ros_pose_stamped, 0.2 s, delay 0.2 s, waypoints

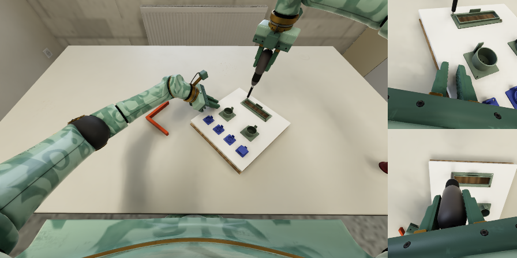R 634 -245 204, 0 0 -100, -57 -82 0, 34. L 590 -96 48, 14 -80 -58, -99 -17 0, 15. Base. Head 0 58. Camera 172 0 511, 53 0 -85, 0 -100 0
right_pose: {position: {x: 0.6340, y: -0.2451, z: 0.2044}, orientation: {x: 0.954, y: -0.301, z: -0.001, w: 0.001}}
right_gripper: {position: 0.0340}
left_pose: {position: {x: 0.5898, y: -0.0962, z: 0.0475}, orientation: {x: 0.679, y: -0.574, z: 0.350, w: 0.294}}
left_gripper: {position: 0.0150}
base: {forward: 0.0000, left: 0.0000, turn_left: 0.000}
head: {pan: 0.000, tilt: 1.013}

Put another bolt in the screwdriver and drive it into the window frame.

right_pose: {position: {x: 0.6336, y: -0.2455, z: 0.2018}, orientation: {x: 0.952, y: -0.305, z: -0.003, w: -0.001}}
right_gripper: {position: 0.0000}
left_pose: {position: {x: 0.5896, y: -0.0955, z: 0.0445}, orientation: {x: 0.680, y: -0.575, z: 0.347, w: 0.292}}
base: {forward: 0.0000, left: 0.0001, turn_left: 0.000}
head: {pan: 0.003, tilt: 1.013}
